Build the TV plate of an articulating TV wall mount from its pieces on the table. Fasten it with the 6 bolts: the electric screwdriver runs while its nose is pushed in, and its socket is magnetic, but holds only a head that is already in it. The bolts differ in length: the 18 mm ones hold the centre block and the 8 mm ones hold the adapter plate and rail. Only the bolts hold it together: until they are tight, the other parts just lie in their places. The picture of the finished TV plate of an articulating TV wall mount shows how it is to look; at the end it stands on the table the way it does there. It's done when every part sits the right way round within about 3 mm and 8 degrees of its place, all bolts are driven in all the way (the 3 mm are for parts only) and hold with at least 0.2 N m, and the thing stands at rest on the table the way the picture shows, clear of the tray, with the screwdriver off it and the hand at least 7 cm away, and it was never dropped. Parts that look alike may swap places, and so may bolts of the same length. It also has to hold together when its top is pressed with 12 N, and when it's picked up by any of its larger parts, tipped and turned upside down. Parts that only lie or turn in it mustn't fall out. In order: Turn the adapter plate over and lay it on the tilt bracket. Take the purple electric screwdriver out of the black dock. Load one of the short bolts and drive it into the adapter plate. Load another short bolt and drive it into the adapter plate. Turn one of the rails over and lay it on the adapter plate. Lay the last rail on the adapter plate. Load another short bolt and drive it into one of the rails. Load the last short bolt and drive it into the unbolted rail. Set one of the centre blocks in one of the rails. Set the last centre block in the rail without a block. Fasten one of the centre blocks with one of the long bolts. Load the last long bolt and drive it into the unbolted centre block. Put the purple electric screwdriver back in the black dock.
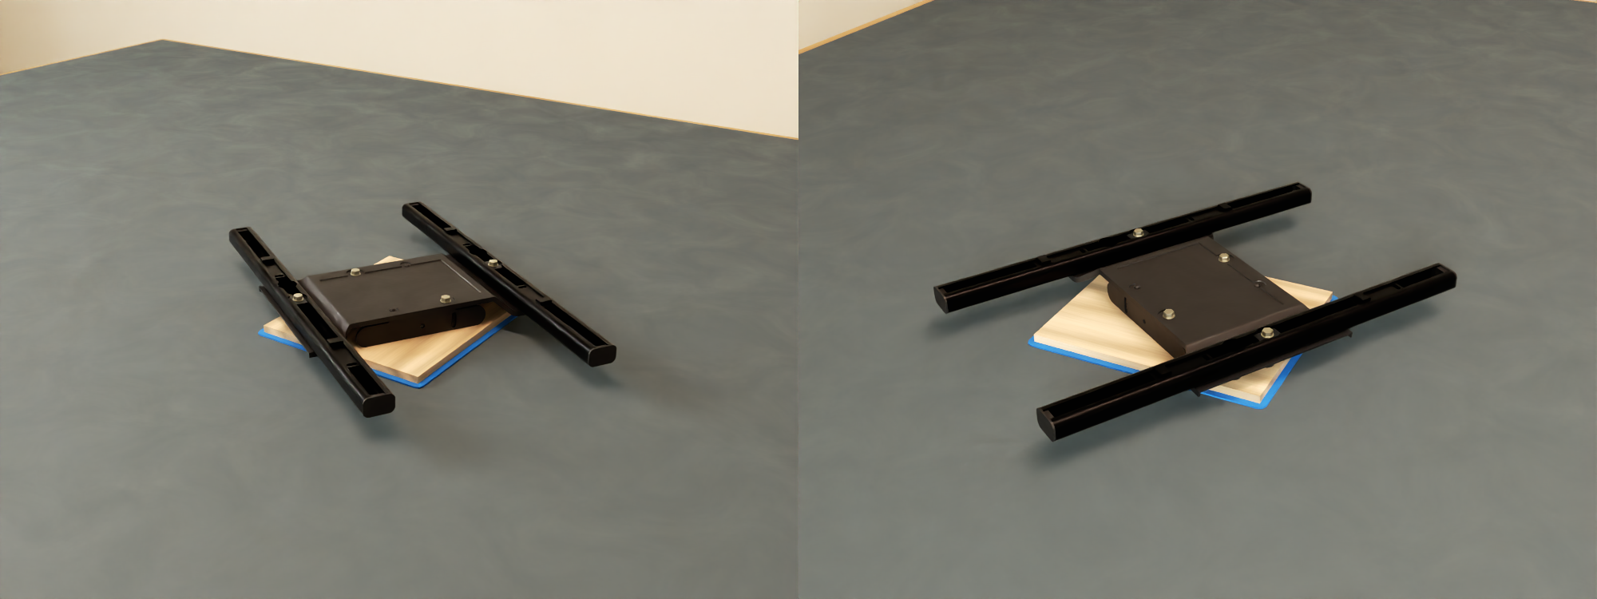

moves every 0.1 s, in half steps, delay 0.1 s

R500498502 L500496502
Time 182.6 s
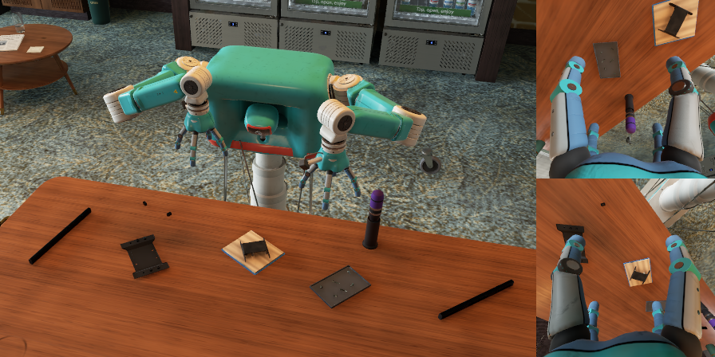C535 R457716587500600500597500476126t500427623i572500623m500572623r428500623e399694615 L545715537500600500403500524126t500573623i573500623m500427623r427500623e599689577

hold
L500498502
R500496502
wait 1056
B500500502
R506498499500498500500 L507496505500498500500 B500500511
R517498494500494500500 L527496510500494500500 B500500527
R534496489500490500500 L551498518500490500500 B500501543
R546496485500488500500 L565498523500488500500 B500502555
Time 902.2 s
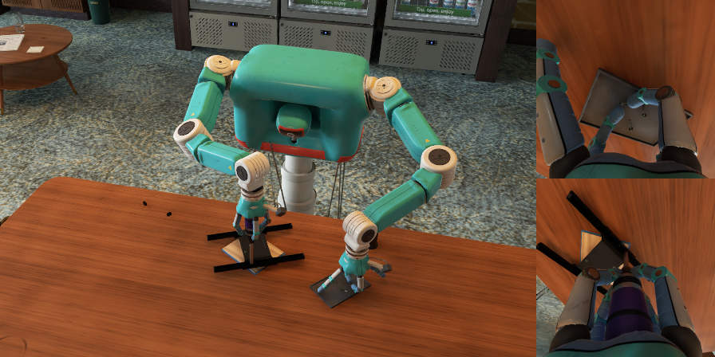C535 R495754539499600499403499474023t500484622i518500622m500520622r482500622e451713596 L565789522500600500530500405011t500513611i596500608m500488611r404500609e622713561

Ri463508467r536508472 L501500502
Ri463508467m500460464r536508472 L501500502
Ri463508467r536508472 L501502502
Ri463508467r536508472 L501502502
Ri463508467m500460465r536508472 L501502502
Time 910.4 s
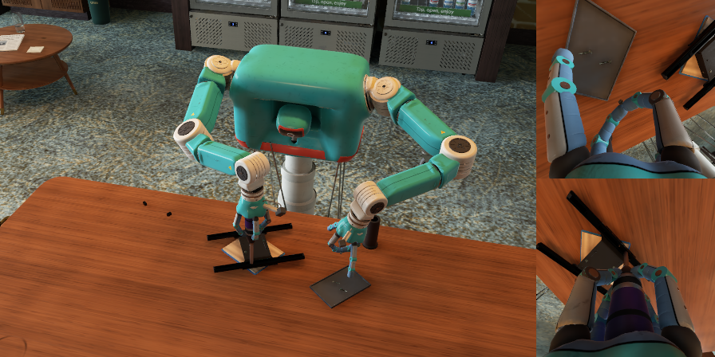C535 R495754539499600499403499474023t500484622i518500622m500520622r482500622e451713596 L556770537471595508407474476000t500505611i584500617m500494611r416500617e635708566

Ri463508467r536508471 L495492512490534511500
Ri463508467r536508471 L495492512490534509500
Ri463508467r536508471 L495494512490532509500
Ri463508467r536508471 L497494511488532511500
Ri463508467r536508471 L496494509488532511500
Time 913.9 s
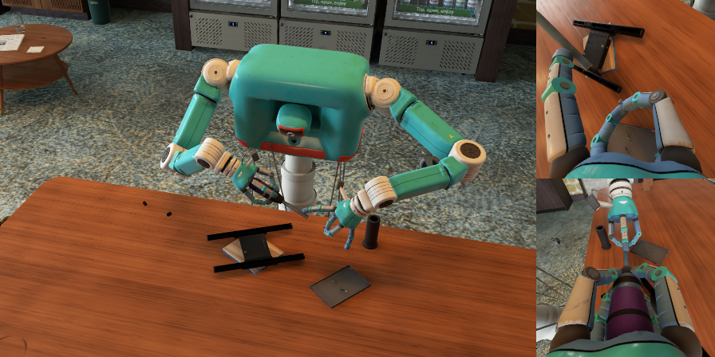C535 R509739563584548475446567449023t500484622i518500622m500520622r482500622e432753628 L547763552438577518527499596000t500505611i584500617m500494611r416500617e645717575

Ri463508467r536508471
Ri463508467r536508470
Ri463508467r536508470
Ri463508467r536508470
Ri463508467r536508470
Ri463508467r536508470
Ri463508467r536508470
Ri463508467r536508470
Ri463508467r536508470
Ri463508467r536508470
Ri463508467r536508470
Ri463508467r536508470
Ri463508467r536508470
Ri463508467r536508470
Ri463508467r536508470
Ri463508467r536508470
Ri463508467r536508470
Ri463508467r536508470
Ri463508467r536508471
Ri463508467m499460466r536508471
Ri463508467r536508471
Ri463508467r536508470
Ri463508467m499460465r536508470
Ri463508467r536508470
Ri463508467r536508470
Ri463508467m499460466r536508471
Ri463508467r536508471
Ri463508467r536508470
Ri463508467m499460465r536508470
Ri463508467r536508470
Ri463508467r536508470
Ri463508467m499460466r536508471
Ri463508467r536508471
Ri463508467r536508470
Ri463508467r536508470
Ri463508467m499460465r536508470
Ri463508467r536508470
Ri463508467r536508470
Ri463508467m499460466r536508470
Ri463508467r536508470
Ri463508467r536508470
Ri463508467r536508470
Ri463508467r536508470
Ri463508467r536508470
Ri463508467r536508470
Ri463508467r536508470
Ri463508467r536508470
Ri463508467r536508470
Ri463508467r536508470
Ri463508467r536508470
Ri463508467r536508470
Ri463508467r536508470
Ri463508467r536508470
Ri463508467r536508470
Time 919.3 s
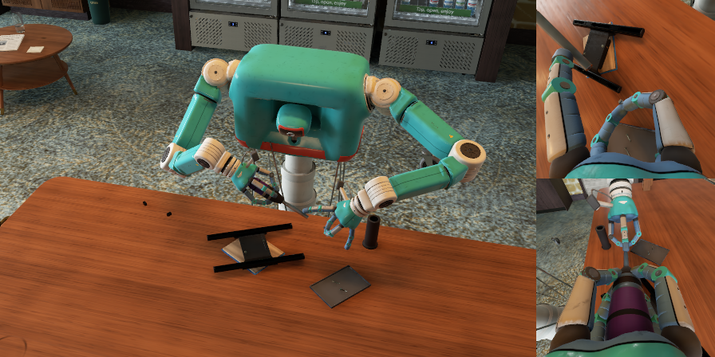C535 R509739563584548475446567449023t500484622i518500622m500520622r482500622e432753628 L547763552438577518527499596000t500505611i584500617m500494611r416500617e645717575

Ri463508467r536508470
Ri463508467r536508470
Ri463508467r536508470
Ri463508467r536508470
Ri463508467r536508470
Ri463508467r536508470
Ri463508467r536508470
Ri463508467r536508470
Ri463508467r536508470
Ri463508467r536508470
R501496502i463508467r536508470
R510500499498500501500i463508467r536508470
R523506494496498501500i463508467m499460466r536508470
R534512489494498502500i463508467m499460466r536508470
R542514487494498502500i463508467m499460466r536508470
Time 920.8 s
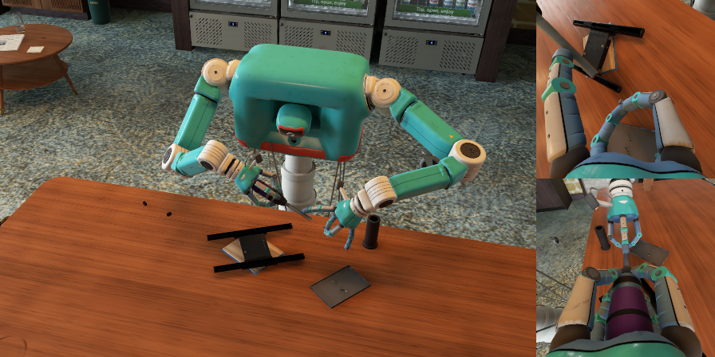C535 R512741562584548474446566448023t500484622i518500622m500520622r482500622e433753628 L547763552438577518527499596000t500505611i584500617m500494611r416500617e645717575

R535512491496498501500i463508467m499460466r536508470
R524508496i463508467m499460466r536508470
R512502499i463508467m499460466r536508470
Ri463508467m499460466r536508470 L501494502
Ri463508467m499460466r536508470
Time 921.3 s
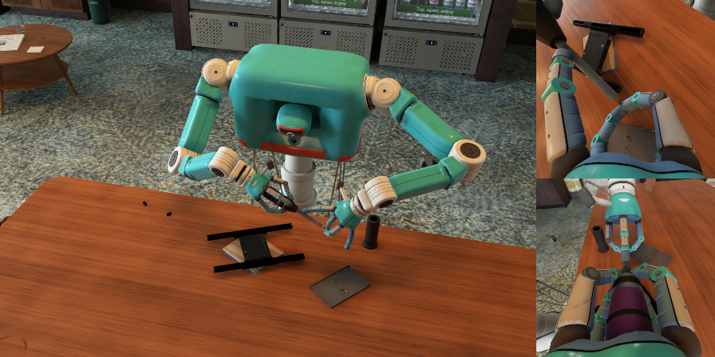C535 R519744560584548474446565446023t500484622i518500622m500520622r482500622e438754626 L547763552438577518527499596000t500505611i584500617m500494611r416500617e645717575

Ri463508467m499460466r536508470
Ri463508467m499460466r536508470
Ri463508467m499460466r536508470
Ri463508467m499460466r536508470
Ri463508467m499460466r536508470
Ri463508467m499460466r536508470
Ri463508467m499460466r536508470
Ri463508467m499460466r536508470
Ri463508467m499460466r536508470
Ri463508467m499460466r536508470
Ri463508467m499460466r536508470
Ri463508467m499460466r536508470
Ri463508467m499460466r536508470
Ri463508467m499460466r536508470
Ri463508467m499460466r536508470
Ri463508467m499460466r536508470
Ri463508467m499460466r536508470
Ri463508467m499460466r536508470
Ri463508467m499460466r536508470
Ri463508467m499460466r536508470
Ri463508467m499460466r536508470
Ri463508467m499460466r536508470
Ri463508467m499460466r536508470
Ri463508467m499460466r536508470
Ri463508467m499460466r536508470
Ri463508467m499460466r536508470
R501496502i463508467m499460466r536508470
R504496501i463508467m499460466r536508470
R506498500i463508467m499460466r536508470
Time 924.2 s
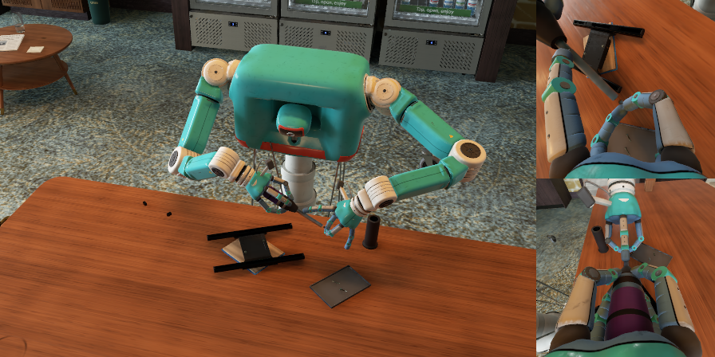C535 R519744560584548474446565446023t500484622i518500622m500520622r482500622e438754626 L547762552438577518527499596000t500505611i584500617m500494611r416500617e645717575

Ri463508467m499460466r536508470
Ri463508467m499460466r536508470
Ri463508467m499460466r536508470
Ri463508467m499460466r536508470
Ri463508467m499460466r536508470
Ri463508467m499460466r536508470
Ri463508467m499460466r536508470
Ri463508467m499460466r536508470
R501494504i463508467m499460466r536508470
Ri463508467m499460466r536508470
Ri463508467m499460466r536508470
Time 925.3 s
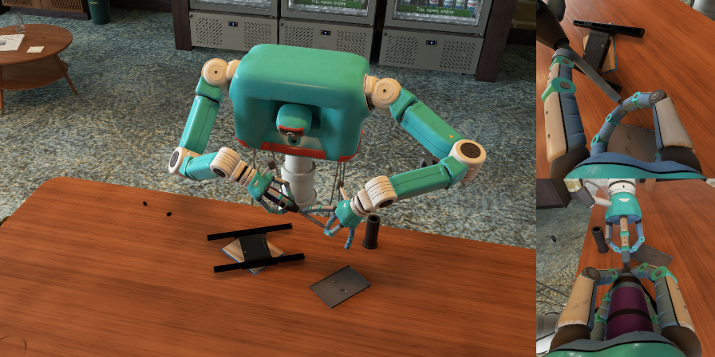C535 R520744560584548474446565446023t500484622i518500622m500520622r482500622e439754626 L547762552438577518527499596000t500505611i584500617m500494611r416500617e645717575

Ri463508467m499460466r536508470
Ri463508467m499460466r536508470
Ri463508467m499460466r536508470
Ri463508467m499460466r536508470
Ri463508467m499460466r536508470
Ri463508467m499460466r537508470
Ri463508467m499460466r537508470
Ri463508467m499460466r537508470
R501496502i463508467m499460466r537508470
R502496501i463508468r537508470
R504498501i463508468m499460467r537508470
Ri463508468m499460467r537508470
R502496501i463508467m499460466r537508470
R502496501i463508468m499460466r537508470
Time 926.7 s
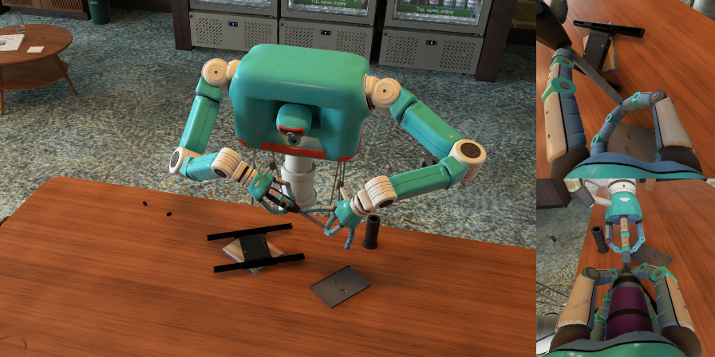C535 R521745560584548474446565446023t500484622i518500622m500520622r482500622e439755626 L547762552438577518527499596000t500505611i584500617m500494611r416500617e645717575

R502496501i463508468m499460466r537508470
R502498501i463508468m499460466r537508470
Ri463508467m499460466r537508470
R503496503i463508467m499460466r537508470
R503496503i463508467m499460466r537508470
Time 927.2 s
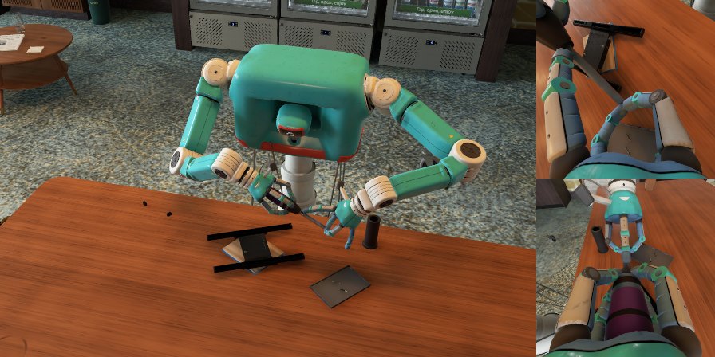C535 R521745560584548474446565446023t500484622i518500622m500520622r482500622e440755626 L547762552438577518527499596000t500505611i584500617m500494611r416500617e645717575

R504498501i463508467m499460466r537508470
Ri463508467m499460466r537508470
R502496501i463508467m499460466r537508470
R503496503i463508467m499460466r537508470 L499498502
R503498503i463508467m499460466r537508470
Ri463508468r537508470
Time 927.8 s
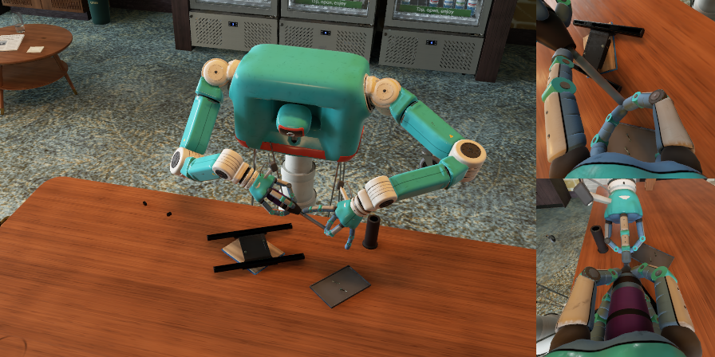C535 R522746560584548474446565446023t500484622i518500622m500520622r482500622e440755626 L547763552438577518527499596000t500505612i584500617m500494611r416500617e645717575

R504496501i463508468r537508470
Ri463508468r537508470
R501496502500500500500i463508467m499460466r537508470 L501498502
Ri463508468r537508470
Ri463508468r537508470
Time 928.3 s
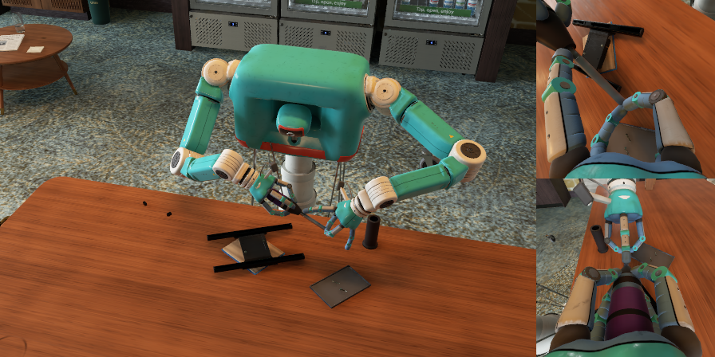C535 R522746560583549474446564446023t500484622i518500622m500520622r482500622e440755626 L547763552438577518527499596000t500505612i584500617m500494611r416500617e645717575

Ri463508468r537508470
Ri463508468r537508470
Ri463508468r537508470
Ri463508468m499460467r537508470
Ri463508468m499460467r537508470
Ri463508468m499460466r537508470
Ri463508468m499460466r537508470
R501492502i463508468m499460466r537508470
R495490503i463508468m499460467r537508470
R487486505i463508468m499460467r537508470
R479482507i463508467m499460466r537508469 L501496502
R477482508i463508468m499460466r537508470 L501494502
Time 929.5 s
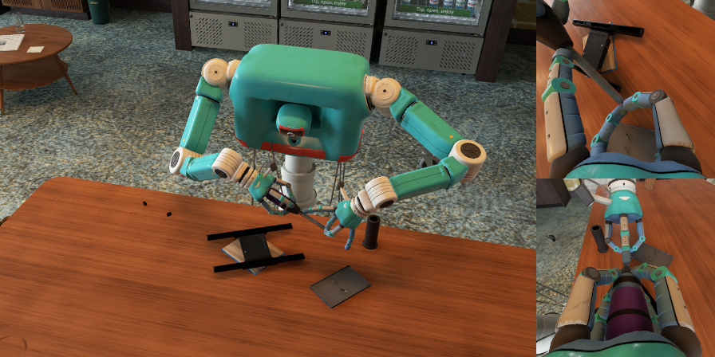C535 R521745560584549474446564446023t500484622i518500622m500520622r482500622e439755626 L547763552438577518527499596000t500505611i584500617m500494611r416500617e645717575

R485486506i463508468m499460466r537508470 L501496502
Ri463508467m499460466r537508469
Ri463508467m499460466r537508469
Ri463508467m499460466r537508469
Ri463508467m499460466r537508469
Ri463508467m499460466r537508469
Ri463508467m499460466r537508469
